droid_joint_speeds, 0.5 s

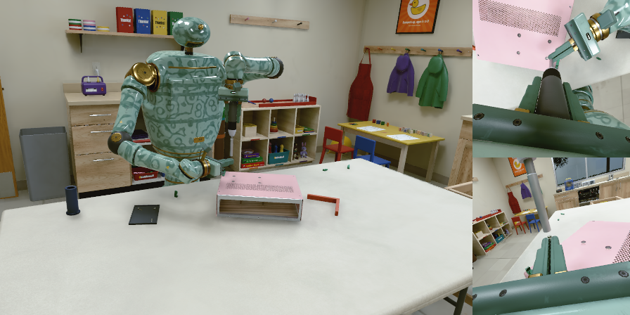R joints 35 35 -50 82 -59 69 -120, 445 -54 166, -3 100 -1, 100 3 0, 2. L joints 108 5 -89 86 137 -113 73, 441 -44 336, 1 -1 -100, -71 -71 0, 33. Torso joints 345. Base. Camera 1472 -912 600, -72 63 -30, 65 76 4

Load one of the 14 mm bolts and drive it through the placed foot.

[0.00, 0.00, 0.00, 0.00, 0.00, 0.00, 0.00, 0.97, -0.04, 0.01, -0.01, 0.03, -0.06, 0.03, 0.00, 1.00, 0.000, 0.000, 0.000, 0.000]
